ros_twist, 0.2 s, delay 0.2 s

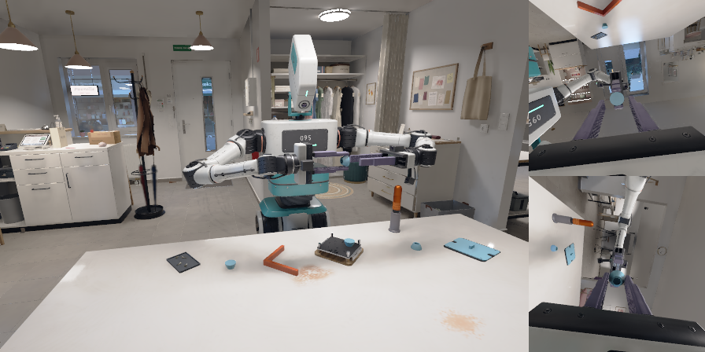R 440 36 360, 0 100 0, 0 0 100, 37. L 438 88 359, 0 -100 0, 100 0 0, 55. Base. Camera 1289 -387 535, -96 17 -24, 18 98 -2

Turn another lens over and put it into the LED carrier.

right_twist: {linear: {x: 0.000, y: 0.000, z: 0.000}, angular: {x: 0.00, y: 0.00, z: 0.00}}
right_gripper: {position: 0.031}
left_twist: {linear: {x: -0.001, y: -0.072, z: 0.002}, angular: {x: 0.00, y: 0.00, z: 0.00}}
left_gripper: {position: 0.046}
cmd_vel: {linear: {x: 0.000, y: 0.000}, angular: {z: 0.00}}
